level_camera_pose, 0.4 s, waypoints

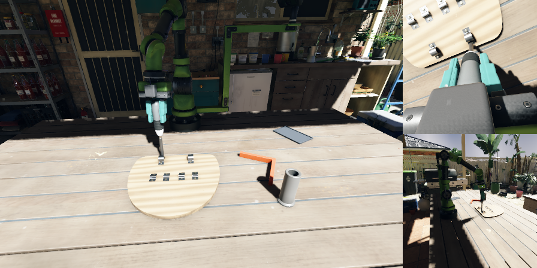R -155 245 583, -3 99 -16, -99 -1 17, 32. Camera 422, -1 47 88, 100 2 0
R461561396497599484401499517032

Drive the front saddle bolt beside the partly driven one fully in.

R461562395498599484401501517000
